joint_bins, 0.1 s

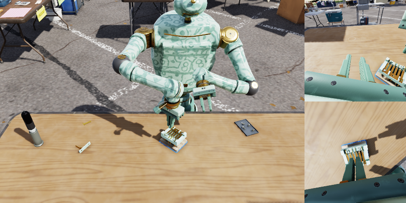R joints 101 24 -93 82 -123 105 67, 561 -110 910, 0 0 -100, -66 -75 0, 5. L joints 59 25 -79 132 32 -133 -72, 493 74 945, 93 3 -35, -7 -96 -27, 22. Torso joints 259. Base. Camera 1359 -204 1695, -78 1 -63, 1 100 0

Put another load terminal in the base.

128 129 128 128 128 128 128 17 128 127 128 128 128 127 128 52 128 128 127 128
